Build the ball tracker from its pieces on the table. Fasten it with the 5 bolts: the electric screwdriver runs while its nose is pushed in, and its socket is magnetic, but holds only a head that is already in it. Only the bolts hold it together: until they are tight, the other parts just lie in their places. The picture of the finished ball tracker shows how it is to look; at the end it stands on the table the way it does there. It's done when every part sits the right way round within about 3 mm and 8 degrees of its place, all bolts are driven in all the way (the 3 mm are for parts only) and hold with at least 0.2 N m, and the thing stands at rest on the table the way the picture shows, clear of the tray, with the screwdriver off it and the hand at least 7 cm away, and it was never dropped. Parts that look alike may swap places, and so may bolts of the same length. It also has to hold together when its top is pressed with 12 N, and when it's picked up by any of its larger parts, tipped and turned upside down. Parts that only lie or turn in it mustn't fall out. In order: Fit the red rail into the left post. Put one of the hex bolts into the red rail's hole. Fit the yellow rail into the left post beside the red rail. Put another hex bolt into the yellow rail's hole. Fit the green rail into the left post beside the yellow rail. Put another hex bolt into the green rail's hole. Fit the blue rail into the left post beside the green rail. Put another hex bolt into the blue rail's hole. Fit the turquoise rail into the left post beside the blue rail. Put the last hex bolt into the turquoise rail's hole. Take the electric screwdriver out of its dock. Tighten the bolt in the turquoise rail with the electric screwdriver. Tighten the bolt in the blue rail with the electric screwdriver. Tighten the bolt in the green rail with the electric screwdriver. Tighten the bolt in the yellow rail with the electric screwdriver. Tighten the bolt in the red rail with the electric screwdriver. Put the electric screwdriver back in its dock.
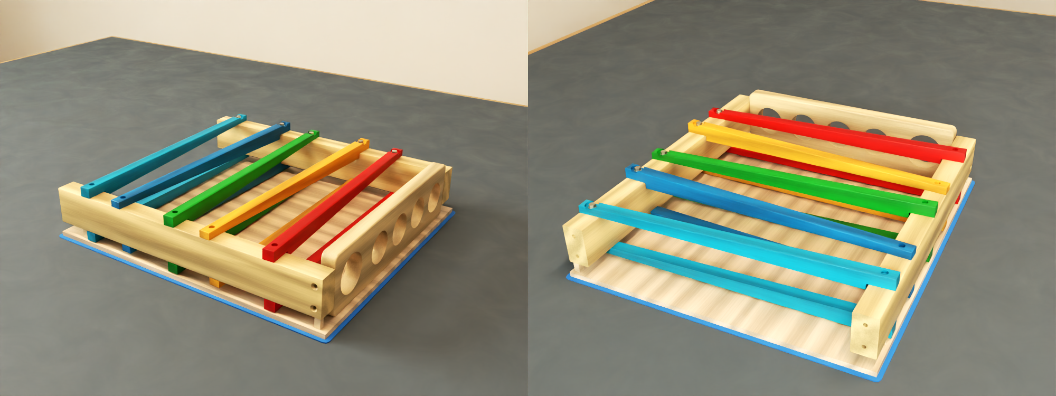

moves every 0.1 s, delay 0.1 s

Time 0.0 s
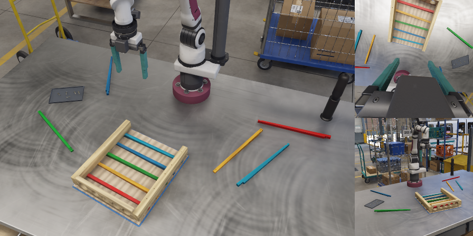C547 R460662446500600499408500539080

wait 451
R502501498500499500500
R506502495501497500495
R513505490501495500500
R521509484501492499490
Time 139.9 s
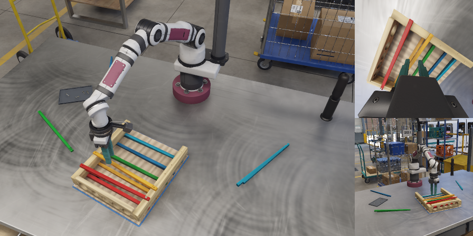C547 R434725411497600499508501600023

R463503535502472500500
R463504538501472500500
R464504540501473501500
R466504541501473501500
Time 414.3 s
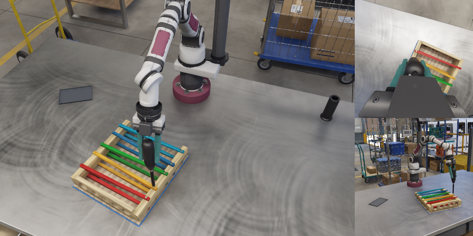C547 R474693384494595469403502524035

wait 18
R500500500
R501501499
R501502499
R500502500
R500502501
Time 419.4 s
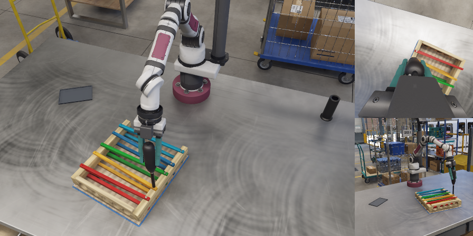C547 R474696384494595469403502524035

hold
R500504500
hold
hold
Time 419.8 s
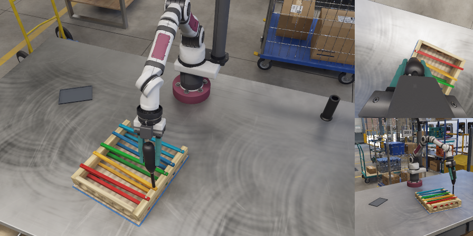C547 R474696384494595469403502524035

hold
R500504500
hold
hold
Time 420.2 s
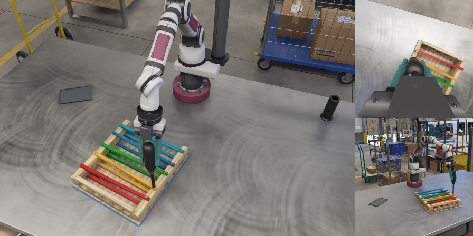C547 R474696384494595469403502524035

hold
hold
hold
hold
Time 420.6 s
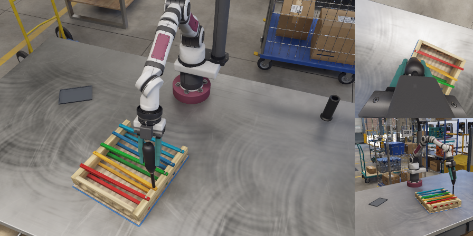C547 R474697384494595469403502524035

hold
R500504500
hold
hold
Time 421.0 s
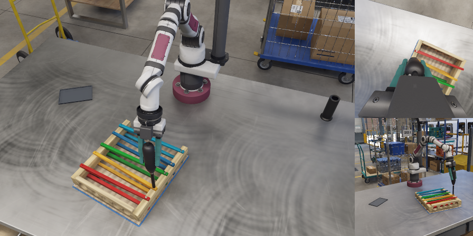C547 R474697384494595469403502524035

hold
hold
hold
hold
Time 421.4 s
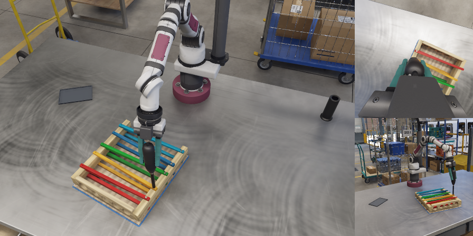C547 R474697384494595469403502524035

R500504500
hold
hold
hold
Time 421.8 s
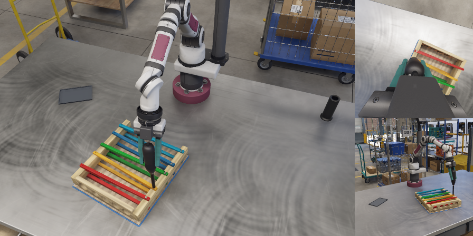C547 R474697384494595469403502524035

hold
hold
hold
hold
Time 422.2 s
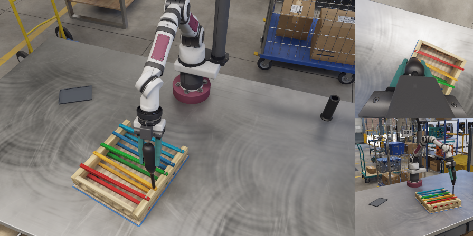C547 R474697384494595469403502524035

R500503500
hold
hold
hold
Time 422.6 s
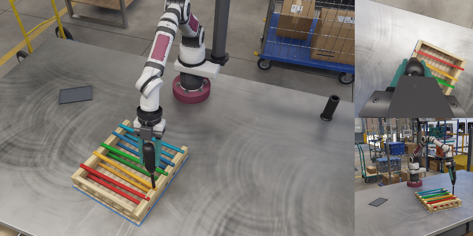C547 R474697384494595469403502524035

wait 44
R500502501
R500500500
R500496499
R499493499
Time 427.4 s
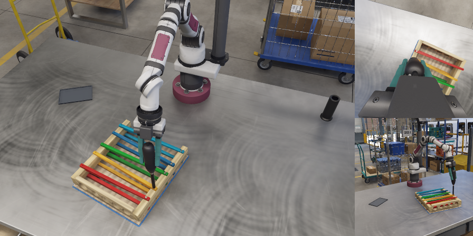C547 R474696384494595469403502524035

R496490494
R492489488
R490493484
R489498482
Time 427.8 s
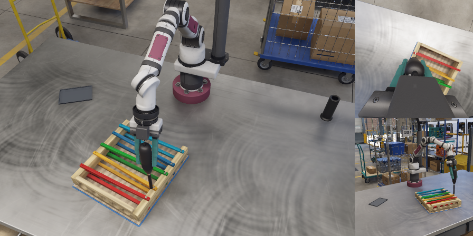C547 R471693381494595469403502524035

R491500485
R494500491
R497500496
hold
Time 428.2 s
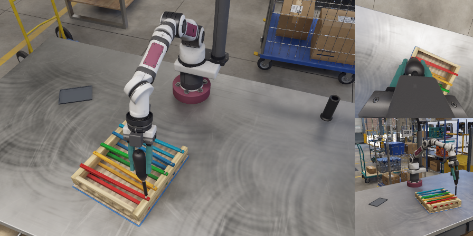C547 R468693376494595469403502524035

hold
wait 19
R500500500
hold
R500501499
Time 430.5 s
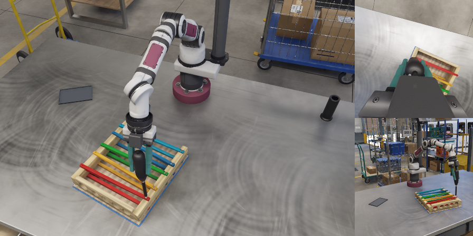C547 R468694376494595469403502524035

R500502499
R500502500
R500502500
R500501500
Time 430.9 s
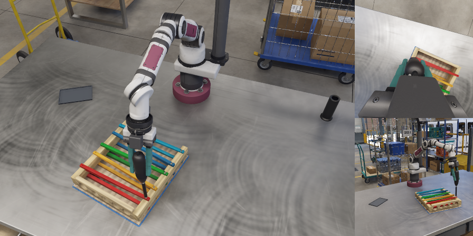C547 R468695375494595469403502524035

R501500500
R501500500
R501500500
R501501500
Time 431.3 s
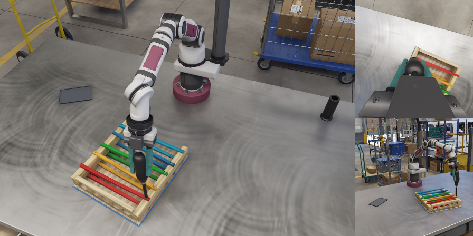C547 R468695375494595469403502524035

hold
R500502500
R500503501
hold
hold
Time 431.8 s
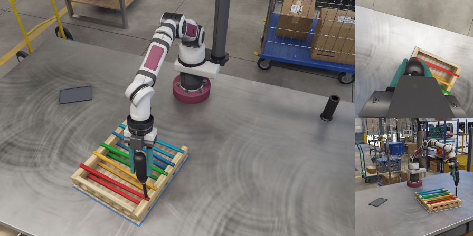C547 R468696375494595469403502524035

hold
R500503500
hold
hold
R500503500
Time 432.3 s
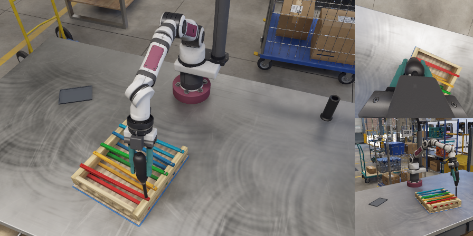C547 R468696375494595468403502524035

R501504501
R501504501
hold
hold
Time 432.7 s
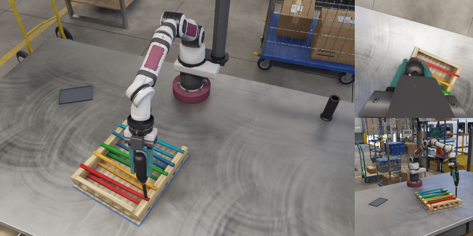C547 R468696375493595468403501524035

R501504500
hold
R501504501
hold
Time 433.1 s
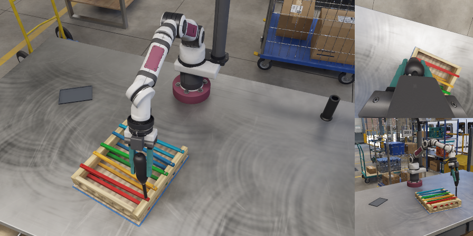C547 R468696375493595468403501524035

hold
R501505500
hold
hold
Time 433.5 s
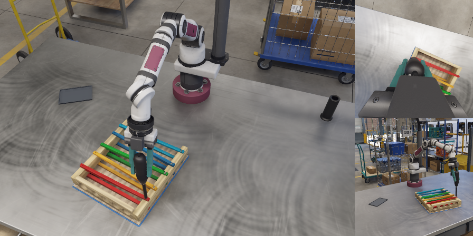C547 R468696375493595468403501524035

R500505501
hold
hold
R501505500
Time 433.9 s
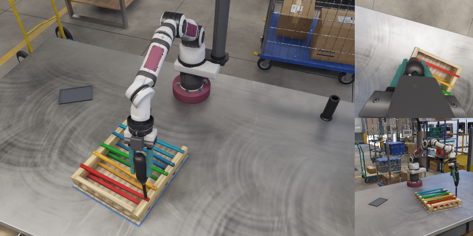C547 R468696375493594468403501524035

hold
hold
hold
hold
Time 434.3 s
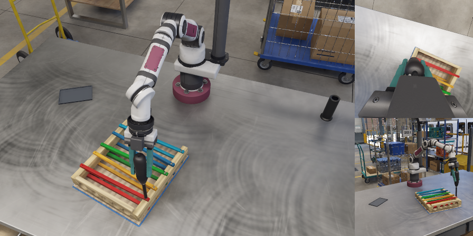C547 R468696375493595468403501524035

hold
hold
R501506500
hold
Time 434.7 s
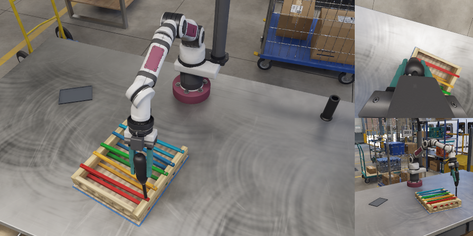C547 R468696375493595468403501524035

hold
hold
hold
R500507501
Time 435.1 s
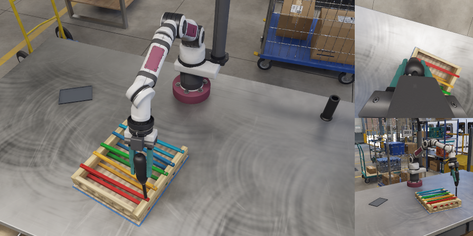C547 R468696375493595468403501524035

R500507501
hold
hold
R501508501
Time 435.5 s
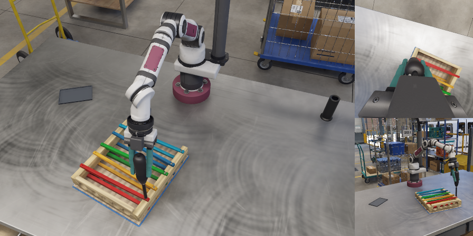C547 R468697375493594468403501524035

hold
hold
hold
hold
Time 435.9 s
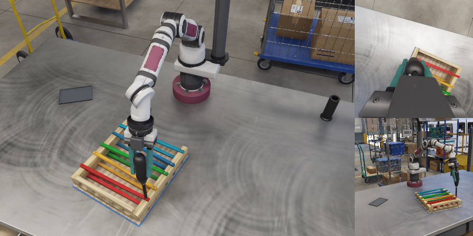C547 R468697375493594468403501524035

hold
hold
hold
hold
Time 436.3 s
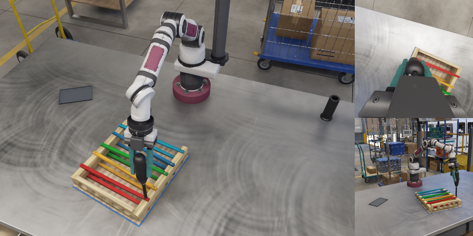C547 R468697375493594468403501524035

R501509501
hold
R500499500500500500500
hold
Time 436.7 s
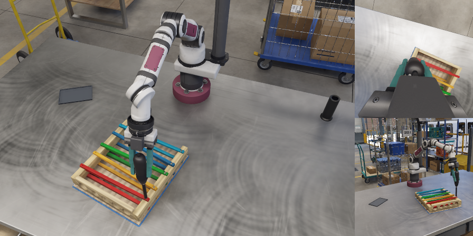C547 R468696375493594468403501524035

hold
hold
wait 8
R500501500
R500499500
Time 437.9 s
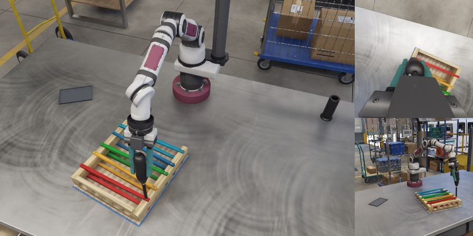C547 R468696375493594467403501524035

R500498500
R500497500
R500496500
hold
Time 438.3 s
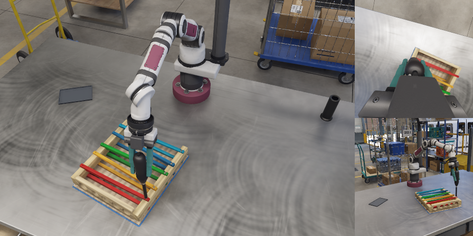C547 R468695375493594468403501524035

hold
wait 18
R500500500
hold
R500500501
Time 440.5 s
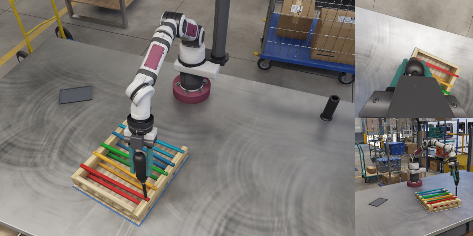C547 R468695375493594468403501524035

hold
R500500501
R501500501
R501500501
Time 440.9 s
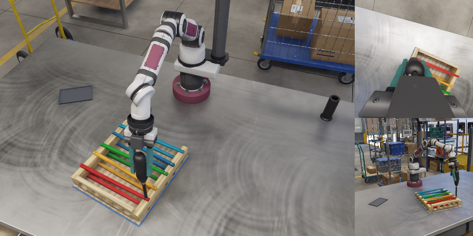C547 R468695375493594467403501524035

R501501501
hold
R500501501
hold
